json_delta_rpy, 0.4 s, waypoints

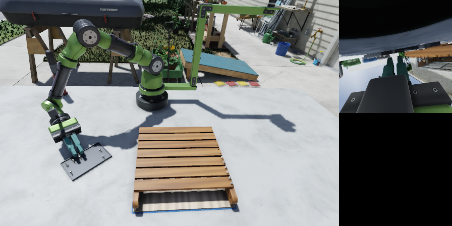R 371 -263 32, 72 56 -42, -61 79 0, 11. Camera 838 10 551, -80 8 -60, 7 100 5

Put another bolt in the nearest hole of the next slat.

{"arm": {"position": {"x": 1.8, "y": 1.0, "z": -10.1}, "rotation": {"roll": -0.1, "pitch": 0.1, "yaw": 0.0}}}
